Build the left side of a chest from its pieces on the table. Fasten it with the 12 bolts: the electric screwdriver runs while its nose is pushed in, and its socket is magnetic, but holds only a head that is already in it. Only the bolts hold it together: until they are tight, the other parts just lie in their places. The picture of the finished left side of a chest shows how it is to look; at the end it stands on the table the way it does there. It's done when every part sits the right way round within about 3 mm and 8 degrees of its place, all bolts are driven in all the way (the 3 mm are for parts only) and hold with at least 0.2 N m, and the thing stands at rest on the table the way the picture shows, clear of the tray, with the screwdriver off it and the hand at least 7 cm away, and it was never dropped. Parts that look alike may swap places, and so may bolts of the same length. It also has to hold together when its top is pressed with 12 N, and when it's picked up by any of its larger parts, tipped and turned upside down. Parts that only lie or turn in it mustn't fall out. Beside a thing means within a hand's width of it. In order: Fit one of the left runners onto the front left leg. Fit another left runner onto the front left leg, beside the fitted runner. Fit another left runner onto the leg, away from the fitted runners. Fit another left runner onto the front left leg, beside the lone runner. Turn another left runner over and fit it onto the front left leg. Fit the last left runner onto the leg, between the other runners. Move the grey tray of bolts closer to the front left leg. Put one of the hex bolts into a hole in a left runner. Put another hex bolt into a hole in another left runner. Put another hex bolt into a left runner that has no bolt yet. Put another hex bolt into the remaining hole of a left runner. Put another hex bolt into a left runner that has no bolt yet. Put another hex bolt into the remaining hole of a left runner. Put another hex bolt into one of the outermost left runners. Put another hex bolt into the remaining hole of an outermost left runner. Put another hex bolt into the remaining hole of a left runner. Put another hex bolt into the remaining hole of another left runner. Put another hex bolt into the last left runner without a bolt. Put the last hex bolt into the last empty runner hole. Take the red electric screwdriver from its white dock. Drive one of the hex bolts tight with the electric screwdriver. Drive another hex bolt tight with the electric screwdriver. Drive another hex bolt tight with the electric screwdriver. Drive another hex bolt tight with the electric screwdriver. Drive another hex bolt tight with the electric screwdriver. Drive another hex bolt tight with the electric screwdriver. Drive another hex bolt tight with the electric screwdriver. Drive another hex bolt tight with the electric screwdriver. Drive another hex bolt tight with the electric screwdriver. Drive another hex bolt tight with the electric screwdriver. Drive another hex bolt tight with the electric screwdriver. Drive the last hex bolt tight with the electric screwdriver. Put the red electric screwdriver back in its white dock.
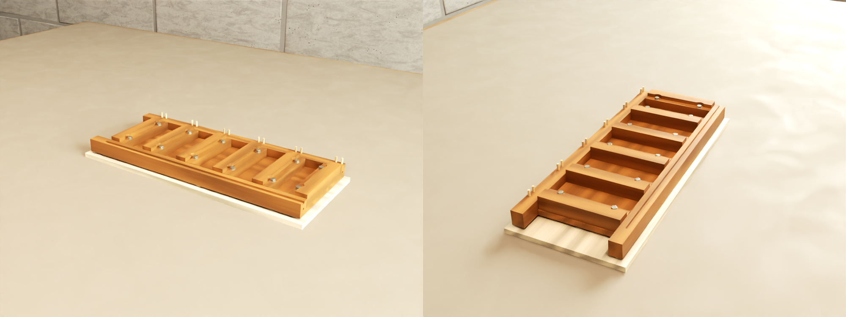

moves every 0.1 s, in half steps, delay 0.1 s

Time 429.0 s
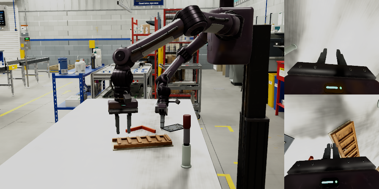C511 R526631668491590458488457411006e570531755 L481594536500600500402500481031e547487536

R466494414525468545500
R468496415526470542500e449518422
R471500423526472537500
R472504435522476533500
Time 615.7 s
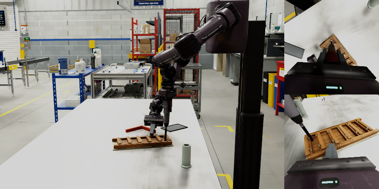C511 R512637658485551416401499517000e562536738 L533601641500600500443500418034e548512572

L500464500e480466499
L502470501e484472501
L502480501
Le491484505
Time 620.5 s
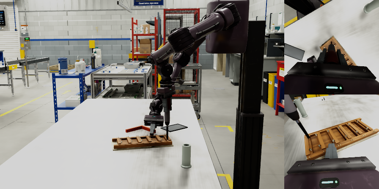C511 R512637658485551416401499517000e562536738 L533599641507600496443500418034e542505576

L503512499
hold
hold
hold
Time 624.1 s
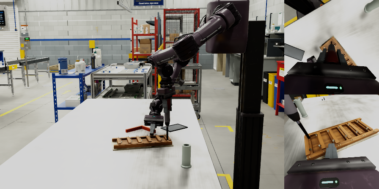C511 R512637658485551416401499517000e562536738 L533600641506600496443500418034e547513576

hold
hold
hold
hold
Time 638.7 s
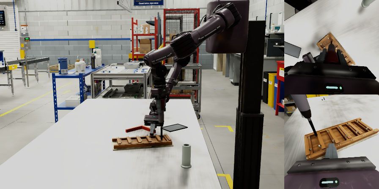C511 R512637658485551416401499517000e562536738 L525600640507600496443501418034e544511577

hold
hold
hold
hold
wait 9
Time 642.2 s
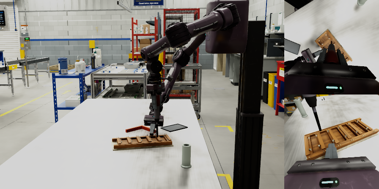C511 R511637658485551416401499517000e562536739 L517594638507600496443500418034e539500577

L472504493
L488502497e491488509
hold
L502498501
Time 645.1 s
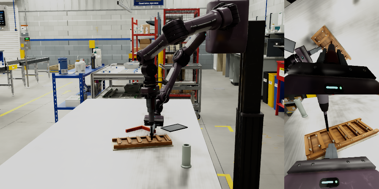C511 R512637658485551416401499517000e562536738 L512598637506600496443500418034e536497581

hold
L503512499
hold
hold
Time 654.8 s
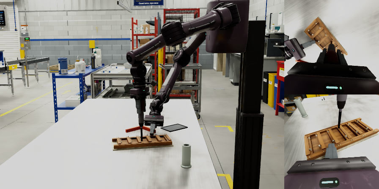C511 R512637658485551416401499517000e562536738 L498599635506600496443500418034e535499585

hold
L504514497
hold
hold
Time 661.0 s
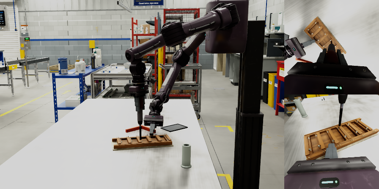C511 R511637658485551416401499517000e562536738 L496595634505600496443500418034e535499584

L454498493502500501500
L462500495
L479502498
L494502499499500502500
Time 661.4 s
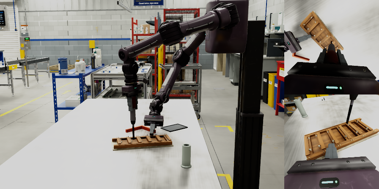C511 R511637658485551416401499517000e562536738 L486595633506600497444500417034e533498589

L500500500
hold
hold
hold
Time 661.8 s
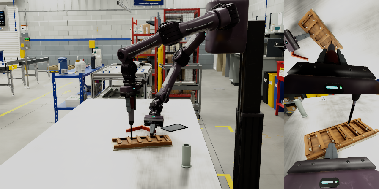C511 R511637658485551416401499517000e562536738 L485596633505600496443500417034e533498589

hold
hold
hold
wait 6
L502502501
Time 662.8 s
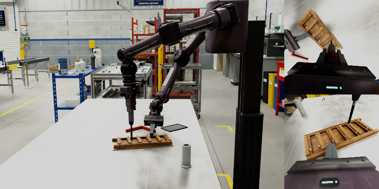C511 R511637658485551416401499517000e562536738 L485596633505600496444500417034e532498590

L502508501
L502510501
L503512499
L503512499
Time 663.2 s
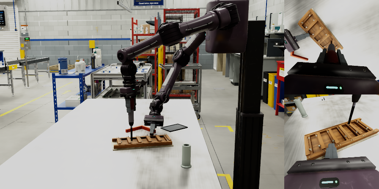C511 R512637658485551416401499517000e562536738 L485597633505600497444500417034e532499590

hold
L502508501
L503510499
L503510499
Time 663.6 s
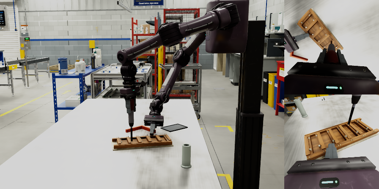C511 R512637658485551416401499517000e562536738 L485598633505600496444500417034e532499591

L503510499
L503512499
hold
L503514499
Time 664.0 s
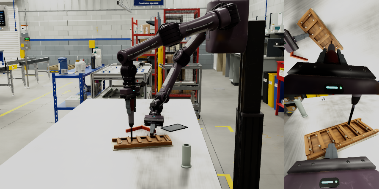C511 R512637658485551416401499517000e562536738 L485598633505600497444500417034e532499591

hold
hold
hold
hold
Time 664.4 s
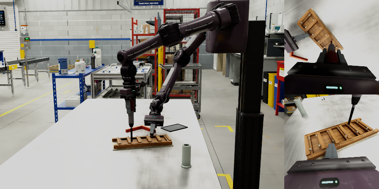C511 R512637658485551416401499517000e562536738 L485599633505600496444500417034e532500591

L503514499
hold
hold
hold
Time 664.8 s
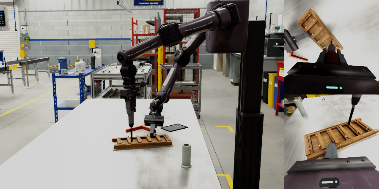C511 R512637658485551416401499517000e562536738 L485599633505600496444500417034e532500592

L503514499
hold
hold
hold
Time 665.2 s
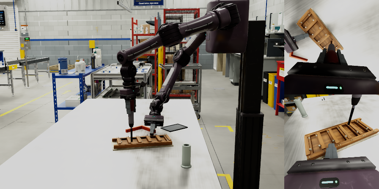C511 R512637658485551416401499517000e562536738 L485599633505600496444500417034e532500592

L503514499
hold
hold
L503514499
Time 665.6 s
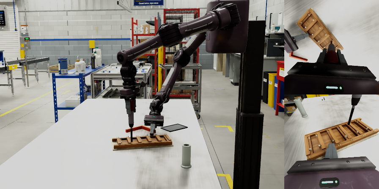C511 R512637658485551416401499517000e562536738 L485599633505600496444500417034e532500592

hold
hold
L503514499
hold
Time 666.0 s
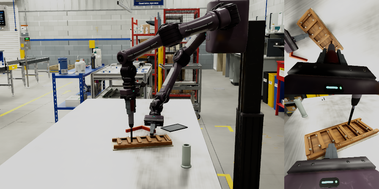C511 R512637658485551416401499517000e562536738 L485599633505600496444500417034e532500592

hold
L503514499
hold
hold
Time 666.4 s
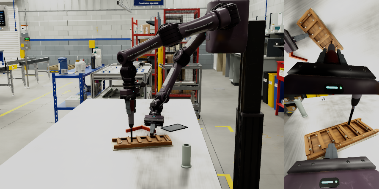C511 R512637658485551416401499517000e562536738 L485599633506600496444500417034e532500592

L503514499
hold
L503514499
hold
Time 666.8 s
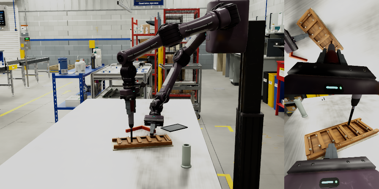C511 R512637658485551416401499517000e562536738 L485600633506600496444500417034e532500592

hold
L503514499
hold
hold
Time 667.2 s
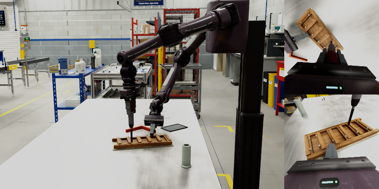C511 R512637658485551416401499517000e562536738 L485600633506600496444500417034e532500592

hold
L503514499
hold
hold
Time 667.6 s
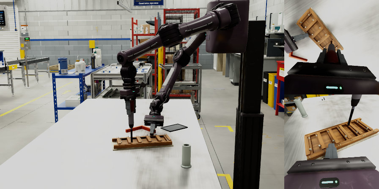C511 R512637658485551416401499517000e562536738 L485600633505600496444500417034e532500592

hold
hold
hold
Le510532498
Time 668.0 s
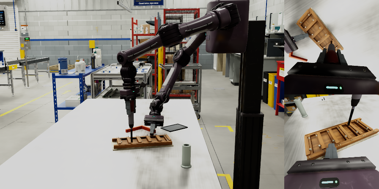C511 R512637658485551416401499517000e562536738 L485600633505600496444500417034e532500592

hold
L504508497
L503502499
L502490501
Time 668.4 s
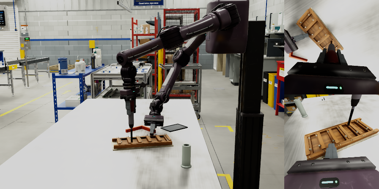C511 R512637658485551416401499517000e562536739 L485600633505600496444500417034e533503591

L500480500
L494474499
L482470496
L469482491
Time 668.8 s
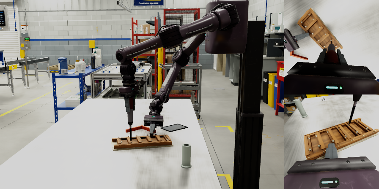C511 R511637658485551416401499517000e562536739 L483596632505600497443500417034e533502590

L456492490
L455500491
L463502493
L479502497
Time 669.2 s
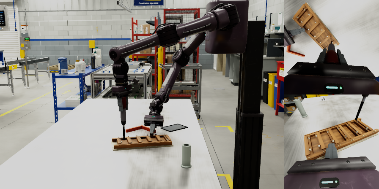C511 R511637658485551416401499517000e562536739 L475595630505600497444500417034e531500597

L492500498
L501500498
L504498500502500501500
hold
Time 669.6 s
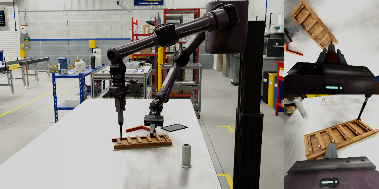C511 R511637658485551416401499517000e562536739 L472596630505600497443500418034e530500600

hold
hold
hold
hold
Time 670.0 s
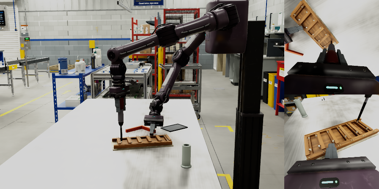C511 R511637658485551416401499517000e562536739 L472596630505600497444500417034e530500600

hold
hold
hold
L502500501
L501506503
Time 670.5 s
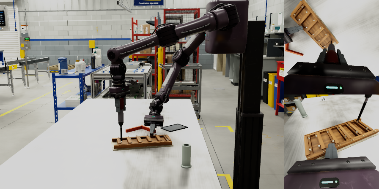C511 R511637658485551416401499517000e562536739 L472596630505600497444500417034e530500600

L501510503
L504510502
L504512500
L503512499
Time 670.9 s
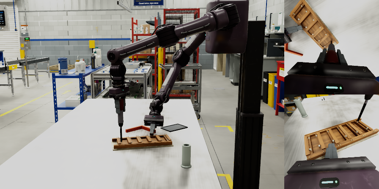C511 R512637658485551416401499517000e562536739 L471597630505600497444500417034e530501602

hold
L503512499
hold
L503512499
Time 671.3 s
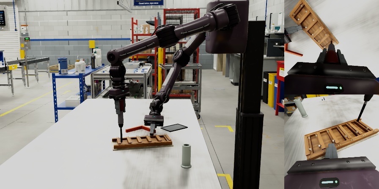C511 R512637658485551416401499517000e562536739 L471598630505600497444501417034e530501603

L503512499
L503514499
hold
L503514499
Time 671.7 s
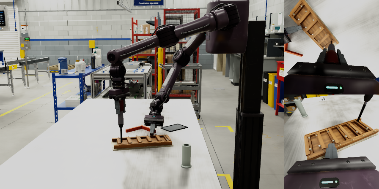C511 R512637658485551416401499517000e562536739 L471599630505600497444500417034e530501604

hold
L503514499
L503516499
hold
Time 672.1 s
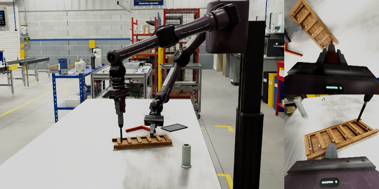C511 R512637658485551416401499517000e562536739 L471599630506600497444501417034e529502604

hold
hold
hold
hold
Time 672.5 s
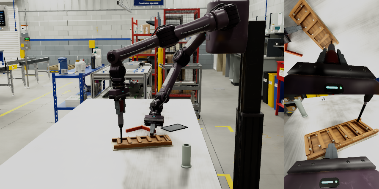C511 R512637658485551416401499517000e562536739 L471599630506600497444501417034e529502604

hold
hold
L503516499
hold
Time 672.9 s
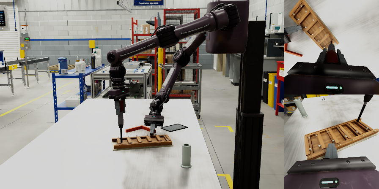C511 R512637658485551416401499517000e562536739 L471599630506600497444501417034e529502604

hold
hold
hold
hold
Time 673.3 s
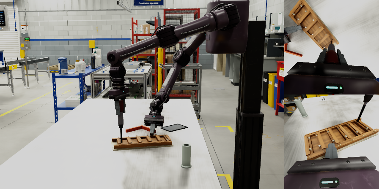C511 R512637658485551416401499517000e562536739 L471599630506600497444501417034e529502605

hold
hold
L503516499
hold
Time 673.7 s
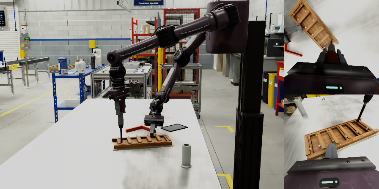C511 R512637658485551416401499517000e562536739 L471599630506600497444501417034e529502605

L503514499
hold
L503514499
hold
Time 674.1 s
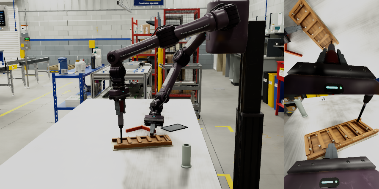C511 R512637658485551416401499517000e562536739 L471599630506600497444501417034e530502605

L503516499
hold
hold
L503514499
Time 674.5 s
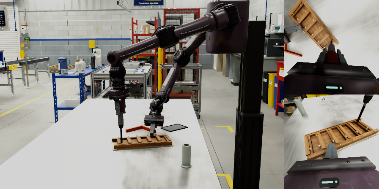C511 R512637658485551416401499517000e562536739 L471600630506600497444500417034e530502605

hold
L503514499
hold
L503516499
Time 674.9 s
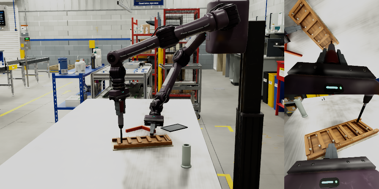C511 R512637658485551416401499517000e562536739 L471600630505600497444501417034e530502605

hold
hold
hold
L504514497
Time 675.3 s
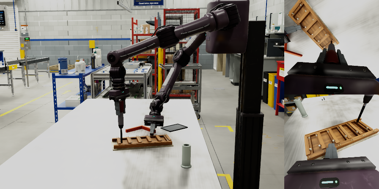C511 R512637658485551416401499517000e562536739 L471600630505600497444500417034e530502605

hold
hold
hold
hold
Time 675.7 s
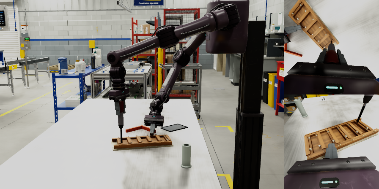C511 R512637658485551416401499517000e562536739 L471600630505600497444501417034e530502605

hold
hold
hold
hold
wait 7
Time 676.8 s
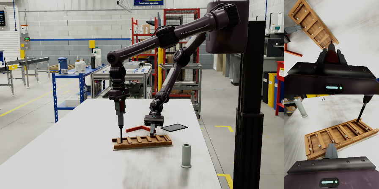C511 R512637658485551416401499517000e562536739 L471600630505600497444501417034e530502605

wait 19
L503510499
L504504500
L503492499
L503480499
L501476507
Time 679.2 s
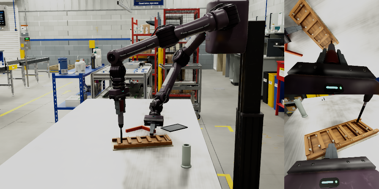C511 R511637658485551416401499517000e562536739 L471599630505600497444500417034e530502603

L499474520
L498482537
L494488553
L493496555
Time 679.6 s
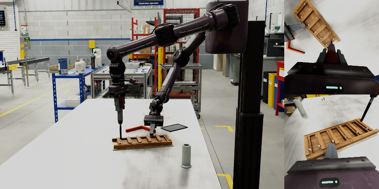C511 R511637658485551416401499517000e562536739 L470595636505600497444501417034e529500605

L495500547497500501500
L499502529
L502502514
hold
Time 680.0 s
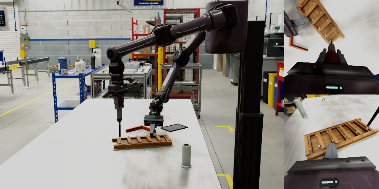C511 R511637658485551415401499517000e562536739 L468596645505600496444499417034e528500617

L505498498
hold
hold
hold
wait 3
